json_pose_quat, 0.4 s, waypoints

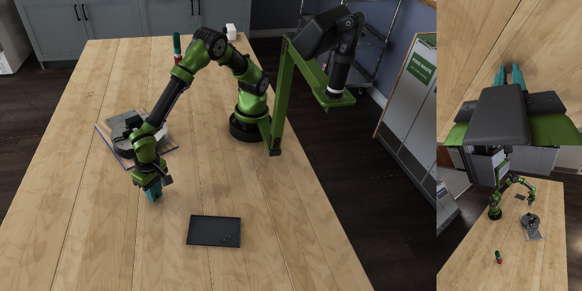R 366 313 26, 0 -1 -100, -68 -74 0, 16. Camera 250 957 765, -9 -75 -65, -99 13 0
{"arm": {"position": [0.366, 0.313, 0.026], "rotation": [0.003, 0.932, -0.363, 0.001], "gripper": 0.016}}

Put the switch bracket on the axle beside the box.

{"arm": {"position": [0.361, 0.241, 0.127], "rotation": [0.004, 0.918, -0.396, 0.000], "gripper": 0.000}}
